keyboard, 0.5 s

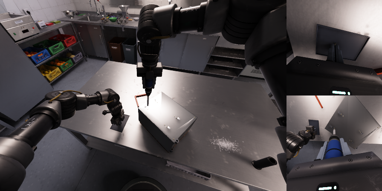R 28 372 416, 0 100 1, 100 0 1, 37. L -177 747 410, 0 100 0, 30 1 95, 2. Base. Camera 1522, 0 73 68, 100 0 0

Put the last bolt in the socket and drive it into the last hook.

R> d3 r10 j2 x36 L> d10 r44 i3 e13 l3 x2
